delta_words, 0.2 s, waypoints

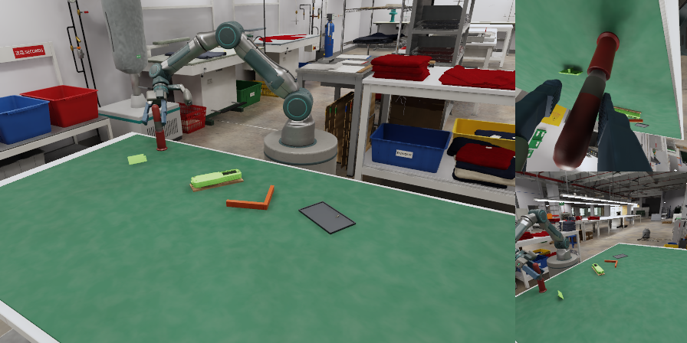R -424 459 1496, 10 70 -71, 99 2 16, 62. Base. Camera 588, -1 43 90, 100 2 0

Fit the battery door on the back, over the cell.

R up 7 away 24 tipaway 0
